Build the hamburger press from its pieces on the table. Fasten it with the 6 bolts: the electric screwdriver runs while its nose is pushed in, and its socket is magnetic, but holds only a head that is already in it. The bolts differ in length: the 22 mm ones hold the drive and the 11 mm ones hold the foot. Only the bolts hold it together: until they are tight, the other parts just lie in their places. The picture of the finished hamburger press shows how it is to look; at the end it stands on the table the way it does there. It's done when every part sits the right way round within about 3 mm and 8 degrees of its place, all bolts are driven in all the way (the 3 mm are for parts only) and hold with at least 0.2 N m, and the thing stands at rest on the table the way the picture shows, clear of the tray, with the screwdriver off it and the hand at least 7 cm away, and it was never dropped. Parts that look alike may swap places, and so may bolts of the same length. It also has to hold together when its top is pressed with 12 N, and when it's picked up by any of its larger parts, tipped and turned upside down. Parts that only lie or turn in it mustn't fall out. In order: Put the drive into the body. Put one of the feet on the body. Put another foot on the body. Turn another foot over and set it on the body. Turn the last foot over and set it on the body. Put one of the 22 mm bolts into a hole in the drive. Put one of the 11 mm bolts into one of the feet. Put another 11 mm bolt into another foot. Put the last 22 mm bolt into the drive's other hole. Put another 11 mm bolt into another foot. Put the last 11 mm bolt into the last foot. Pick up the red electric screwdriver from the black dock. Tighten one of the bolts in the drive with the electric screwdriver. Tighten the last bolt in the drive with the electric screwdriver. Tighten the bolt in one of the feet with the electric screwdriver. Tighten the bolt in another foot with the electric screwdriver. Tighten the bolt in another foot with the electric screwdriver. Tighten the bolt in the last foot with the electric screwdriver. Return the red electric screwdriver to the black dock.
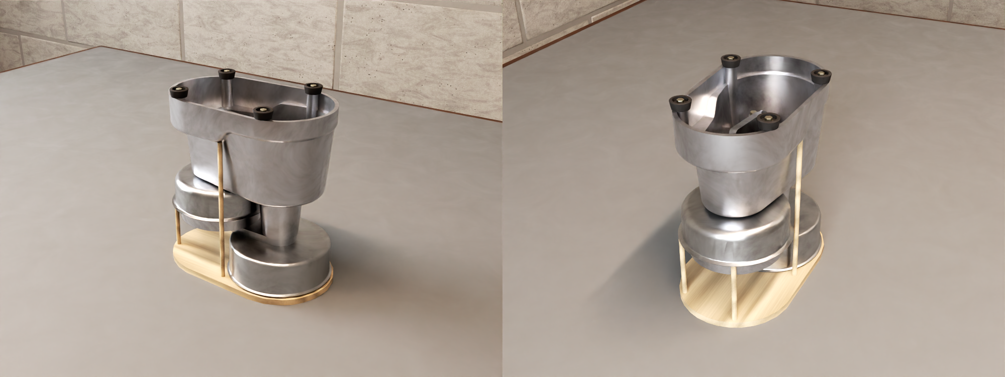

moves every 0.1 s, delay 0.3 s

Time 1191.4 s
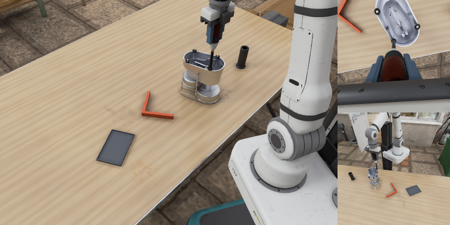C548 R542654476500600501579499561037e573557397

hold
hold
hold
R500503500
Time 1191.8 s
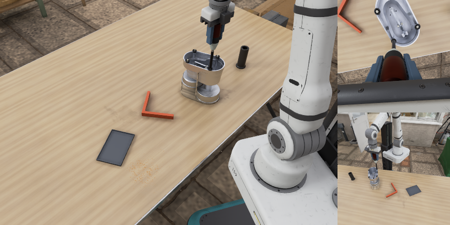C548 R542654476500600501579499561037e572557397

hold
hold
hold
R500503500
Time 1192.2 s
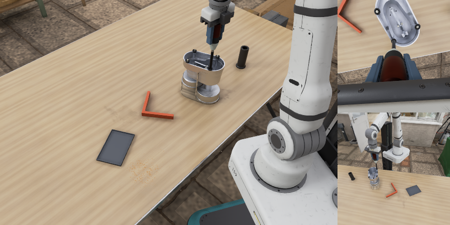C548 R542654476500600501579499562037e572557397

hold
hold
hold
hold
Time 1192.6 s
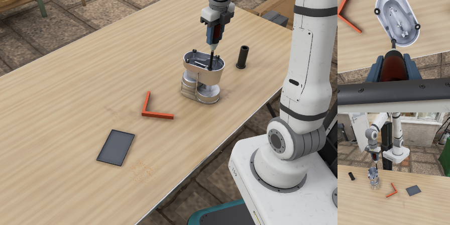C548 R542654476500600501579499562037e572557397

R500503500
hold
hold
hold
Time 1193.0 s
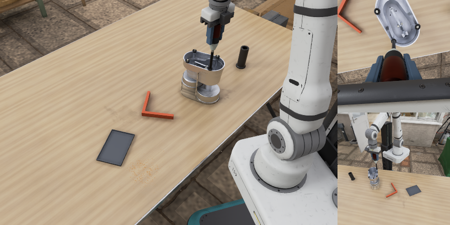C548 R542654476500600501579499562037e572557397

hold
R500503500
hold
hold
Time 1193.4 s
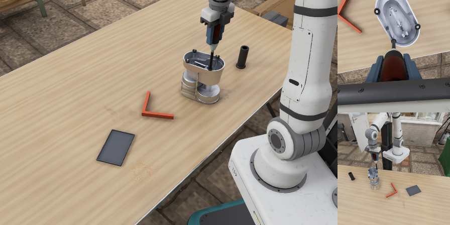C548 R542654476500600501579499562037e572557397

hold
hold
R500503500
hold
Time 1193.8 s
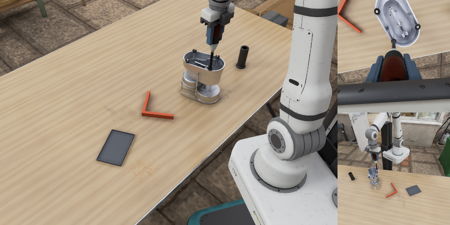C548 R542655476500600501579499562037e572557397

hold
hold
hold
R500503500
